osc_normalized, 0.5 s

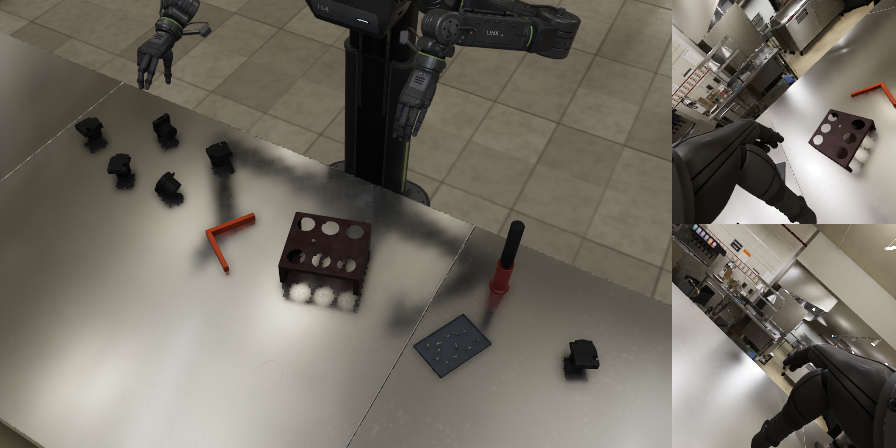R 549 -270 327, 49 7 -87, 86 12 50, 81, tips 13 -11 103, 20 89 104, 5 90 105, -8 34 55, -18 32 51. L 426 326 375, -1 0 -100, -100 0 1, 81, tips 13 10 103, 18 -89 104, 3 -90 105, -11 -90 102, -24 -88 86. Base. Camera 1447 742 1326, -56 -33 -76, -50 87 0

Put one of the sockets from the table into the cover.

[0.095, -0.081, -0.398, 0.257, 0.261, -0.023, -0.15, 0.002, 0.171, 0.025, -0.001, -0.110, 0.021, -0.001, -0.096, 0.007, 0.001, 0.005, -0.022, 0.005, 0.000, -0.012, 0.000, 0.000, 0.000, 0.000, 0.000, 0.000, -1.00, 0.000, 0.000, 0.000, 0.000, 0.000, 0.000, 0.000, 0.000, 0.000, 0.000, 0.000, 0.000, 0.000, 0.000, 0.000, 0.000, 0.000, 0.000]
